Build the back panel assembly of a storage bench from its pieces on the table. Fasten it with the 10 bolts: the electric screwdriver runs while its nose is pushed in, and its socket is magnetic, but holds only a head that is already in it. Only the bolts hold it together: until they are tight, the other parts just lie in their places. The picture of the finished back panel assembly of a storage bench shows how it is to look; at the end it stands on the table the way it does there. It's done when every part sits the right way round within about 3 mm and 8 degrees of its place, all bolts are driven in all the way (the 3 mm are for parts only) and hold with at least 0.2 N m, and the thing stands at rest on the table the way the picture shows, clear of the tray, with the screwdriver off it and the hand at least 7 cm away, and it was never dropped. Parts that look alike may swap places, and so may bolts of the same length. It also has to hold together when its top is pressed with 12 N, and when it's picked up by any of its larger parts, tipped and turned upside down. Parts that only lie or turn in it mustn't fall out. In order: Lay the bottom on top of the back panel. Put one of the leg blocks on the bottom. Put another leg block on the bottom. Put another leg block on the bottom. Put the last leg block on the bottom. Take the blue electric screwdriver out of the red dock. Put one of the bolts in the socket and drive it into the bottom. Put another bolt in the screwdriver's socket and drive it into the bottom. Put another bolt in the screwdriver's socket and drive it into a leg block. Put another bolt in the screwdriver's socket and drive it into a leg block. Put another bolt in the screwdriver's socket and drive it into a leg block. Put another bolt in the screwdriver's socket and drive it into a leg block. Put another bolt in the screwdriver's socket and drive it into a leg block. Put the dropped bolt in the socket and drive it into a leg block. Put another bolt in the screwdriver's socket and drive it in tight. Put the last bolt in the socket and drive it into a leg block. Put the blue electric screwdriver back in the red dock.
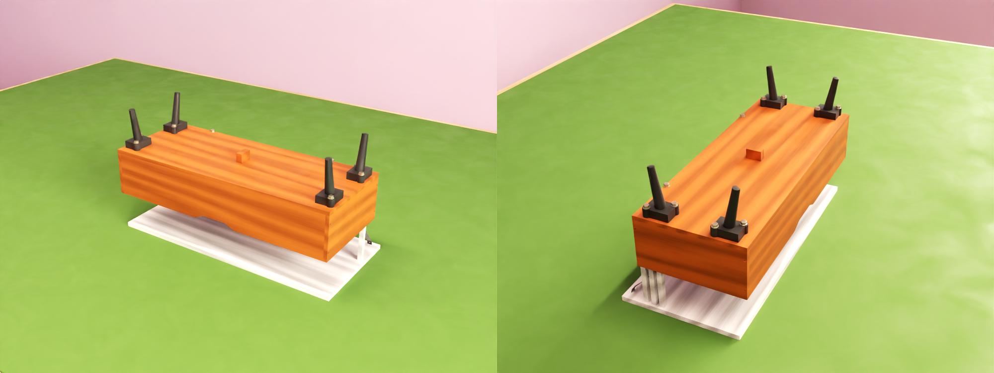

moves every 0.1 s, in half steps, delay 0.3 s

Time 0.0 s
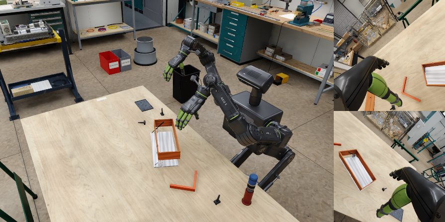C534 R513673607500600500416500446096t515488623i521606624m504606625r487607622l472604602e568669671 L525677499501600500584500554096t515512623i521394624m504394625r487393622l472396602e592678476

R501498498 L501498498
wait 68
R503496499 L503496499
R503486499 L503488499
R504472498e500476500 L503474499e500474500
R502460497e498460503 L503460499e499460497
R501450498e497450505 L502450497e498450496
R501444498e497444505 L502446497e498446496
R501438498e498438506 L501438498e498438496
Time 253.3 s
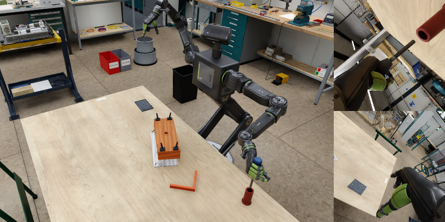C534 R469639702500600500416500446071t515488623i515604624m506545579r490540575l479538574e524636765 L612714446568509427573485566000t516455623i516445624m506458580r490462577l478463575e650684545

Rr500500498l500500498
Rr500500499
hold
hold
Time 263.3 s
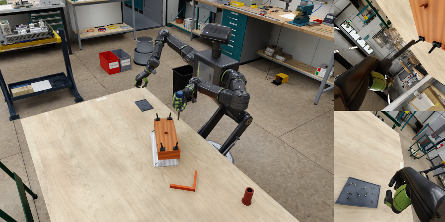C534 R452737683500600500402500478002t517535606i518559608m506543574r490540566l479539560e493659758 L519686536506509401598483505000t516455623i516445624m506458580r490462577l478463575e594669534

R494564506501506495500
R497556502
R500538500500502500500
R501524502 Li502512495
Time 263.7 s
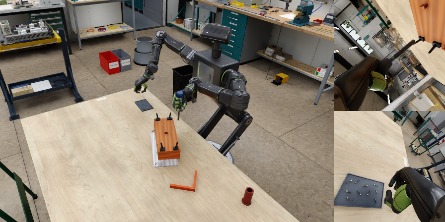C534 R450752684505600502402505482002t517535606i518559608m506543574r490540566l479539560e487661751 L519686536506509401598483505000t516455623i516445624m506458580r490462577l478463575e594669534

R501510502
hold
hold
hold
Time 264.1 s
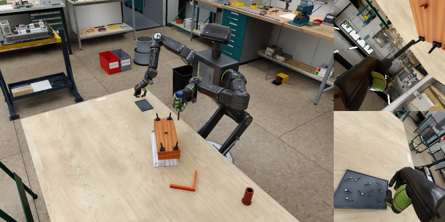C534 R450758684505600502402505483002t517535606i518559608m506543574r490540566l479539560e484663748 L519686536506509401598483505000t516455623i516445624m506458580r490462577l478463575e594669534

hold
hold
hold
hold
hold
hold
hold
hold
hold
hold
hold
hold
hold
Lt501491497
hold
hold
Lt501490496
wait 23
R503506501
R503520501499502498500
R504532502499504498500
R505536501498504501500
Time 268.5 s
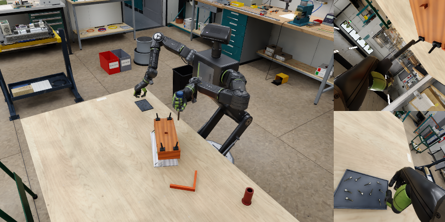C534 R449758684505600501402505483002t517535606i518559608m506543574r490540566l479539560e484663748 L519686536506509401598483505000t516455623i516445623m506458580r490462577l478463575e594669534

R504532500e486508478
R504522500
R503512501e491498485
hold
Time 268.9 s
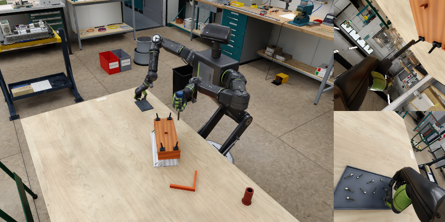C534 R450766684505600500401505486002t517535606i518559608m506543574r490540566l479539560e482666746 L519686536506509401598483505000t516455623i516445623m506458580r490462577l478463575e594669534

hold
hold
hold
hold
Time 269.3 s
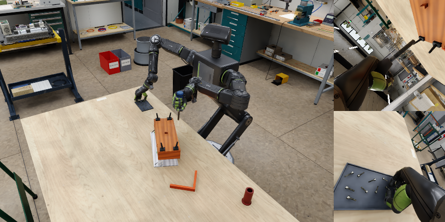C534 R450769684505600500401505486002t517535606i518559608m506543574r490540566l479539560e480666742 L519686536506509401598483505000t516455623i516445623m506458580r490462577l478463575e594669535

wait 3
R503498501
R503500501
hold
R502500499
R502502499
hold
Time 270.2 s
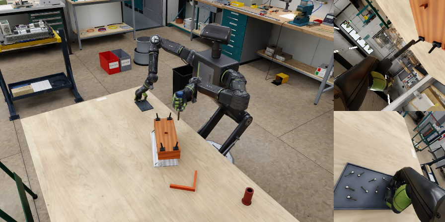C534 R450769684505600500401505486002t517535606i518559608m506543574r490540566l479539560e480666742 L519686536506509401598483505000t516455623i516445623m506458580r490462577l478463575e594669535

R503500501
hold
hold
hold
hold
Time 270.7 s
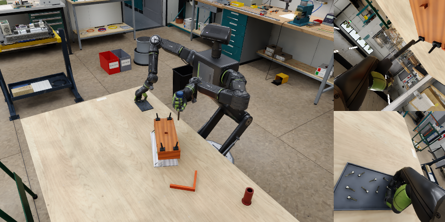C534 R450769684505600500401505486002t517535606i518559607m506543574r490540566l479539560e479666742 L519686536506509401598483505000t516455623i516445623m506458580r490462577l478463575e594669534

Rt500505500i500496501
hold
Ri500495500
Ri500495500
Rt500502500
Rt500503500i500497500
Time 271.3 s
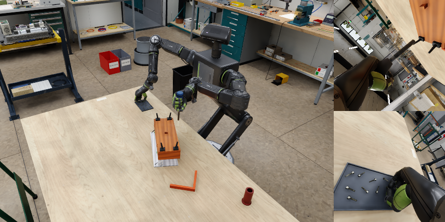C534 R450769684505600500401505486000t517539606i519556608m506543574r490540566l479539560e479667742 L519686536506509401598483505000t516455623i516445623m506458580r490462577l478463575e594669534

Rt500500499i500499499
Rt501503498i501497498m500500498r500501498l500500498
Rt501503497i501496497m500500497r500500497l501500497
R501500502t501504497i501496498m500500497
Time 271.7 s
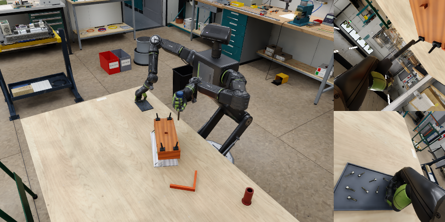C534 R450769684505600500401505486000t517540607i519553608m506543574r490540566l479539560e479666742 L519686536506509401598483505000t516455623i516445623m506458580r490462577l478463575e594669534

Rt500504498m500500497r500500497l501501497
Rt500503498i500497499m500500497r500500497
Rm500500497l500500498
Rm500500497r499500497l500500498
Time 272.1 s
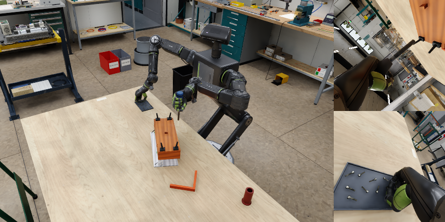C534 R450769684505600500401505486000t518539606i519553607m506543571r491540563l479539556e479667742 L519686536506509401598483505000t516455623i516445623m506458580r490462577l478463575e594669534

Rm500500497r499501498l500501498
hold
Rm500501498
Rr500501499e510530524
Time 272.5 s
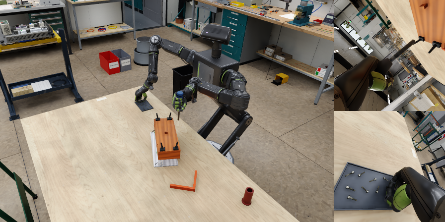C534 R450769684505600500401505486000t518539606i519552607m506544568r490540560l479540554e479667742 L519686536506509401598483505000t516455623i516445623m506458580r490462577l478463575e594669535

hold
hold
hold
Rt500503499
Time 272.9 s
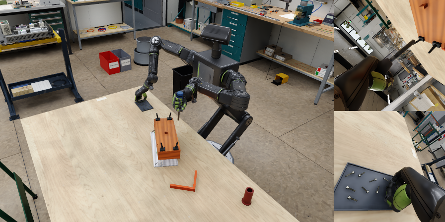C534 R450769684505600500401505486000t518539606i519552607m506544565r490541559l479541553e480669744 L519686536506509401598483505000t516455623i516445623m506458580r490462577l478463575e594669535

hold
R503488501e501490497
R503476501e501474495
R501480502t500504498
R500490500i501496498m500500499r500501499l500500499
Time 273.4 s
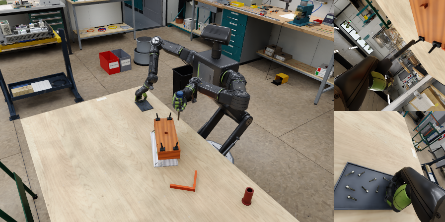C534 R450769684505600500401505486000t518539606i519552607m506545565r490541558l479541553e481670745 L519686536506509401598483505000t516455623i516445623m506458580r490462577l478463575e594669535

R503496501r500501498l500501499
Rm500500498l500501498
Rr500501498
hold
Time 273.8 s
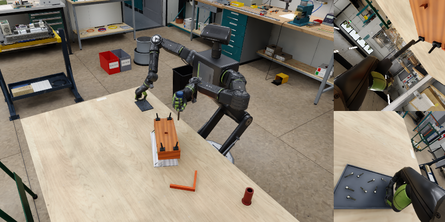C534 R450766684505600500401505486000t518540606i519552608m506545565r490542558l479541553e481667745 L519686536506509401598483505000t516455623i516445623m506458580r490462577l478463575e594669535

hold
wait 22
R502494499 L502498503t502490496
R502478499 L497500514502504503500
R502460499495500499500 L492502529503508505500
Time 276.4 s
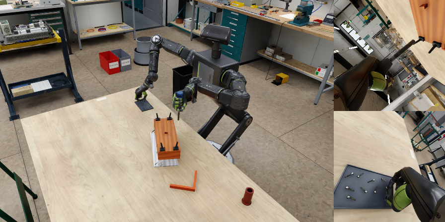C534 R450766684505600500401505486000t518540606i519552608m507545563r490543556l478542551e481667745 L519686536506509401598483505000t516455623i516445623m506458580r490462577l478463575e594669535

R503444498485498498500 L483504545505510509500
R505436497475496497500 L477508558506512510500e459500509
R509450495469496495500 L474510561506514510500t501490496
R508468493469496495500 L476508552505512509500
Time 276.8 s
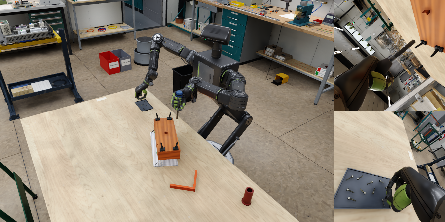C534 R450760684506600497401505485000t518540606i519552608m507545563r490543556l478542551e483665748 L517687540502510401599486501000t516455623i516445623m506458580r490462577l478463575e592669535

R507474489469494495500 L475508548507512508500
R508478483468494494500e571646551 L477510547507512508500
R510482482465494493500t501504499i501496497e566634528 L477510551505512509500
R509486488464494494500 L476510552506512510500
